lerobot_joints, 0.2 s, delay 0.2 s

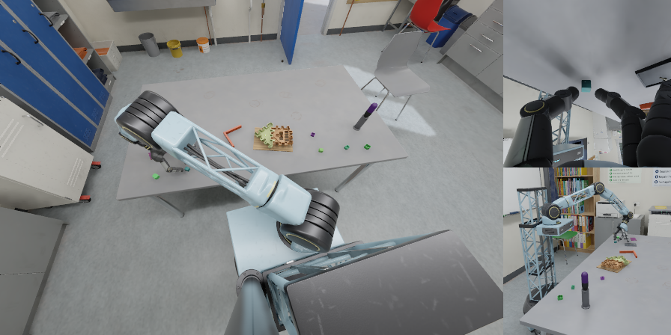R joints -49 66 -8 68 -2 82 80, 568 440 41, -32 -51 -79, 82 -58 5, 28, tips 0 -27 176, 30 124 158, 0 25 178, -30 124 158. Torso joints 505. Base. Camera 3 187 878, 47 -13 -88, -26 -96 0
{"j1.pos": -48.5, "j2.pos": 66.0, "j3.pos": -7.8, "j4.pos": 68.3, "j5.pos": -2.0, "j6.pos": 82.1, "j7.pos": 80.1, "grip.pos": 19, "thumb_x.pos": 0.0, "thumb_y.pos": -27.0, "thumb_z.pos": 175.8, "index_x.pos": 30.3, "index_y.pos": 123.7, "index_z.pos": 158.0, "middle_x.pos": 0.0, "middle_y.pos": 24.6, "middle_z.pos": 178.3, "ring_x.pos": -30.3, "ring_y.pos": 123.7, "ring_z.pos": 158.0, "t1.pos": 505.0, "forward.pos": 0.0, "left.pos": 0.0, "turn_left.pos": 0.0}

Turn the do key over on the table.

{"j1.pos": -48.3, "j2.pos": 66.3, "j3.pos": -7.5, "j4.pos": 69.9, "j5.pos": -1.8, "j6.pos": 79.9, "j7.pos": 79.9, "grip.pos": 19, "thumb_x.pos": 0.0, "thumb_y.pos": -27.6, "thumb_z.pos": 175.9, "index_x.pos": 30.3, "index_y.pos": 125.1, "index_z.pos": 156.9, "middle_x.pos": 0.0, "middle_y.pos": 25.0, "middle_z.pos": 178.4, "ring_x.pos": -30.3, "ring_y.pos": 125.1, "ring_z.pos": 156.9, "t1.pos": 505.0, "forward.pos": 0.0, "left.pos": 0.0, "turn_left.pos": 0.0}
